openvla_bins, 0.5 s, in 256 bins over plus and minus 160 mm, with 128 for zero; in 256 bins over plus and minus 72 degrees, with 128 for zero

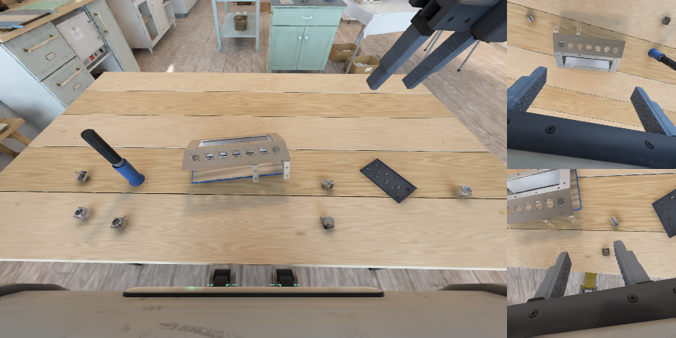R 207 -131 249, -15 37 92, 97 -11 20, 56. L -52 -252 142, 0 58 82, -100 0 0, 110. Base. Head 0 55. Camera 500, 0 -57 -82

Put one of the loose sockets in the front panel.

145 166 205 150 114 119 131 128 128 128 128 128 128 255 128 128 128 128 128
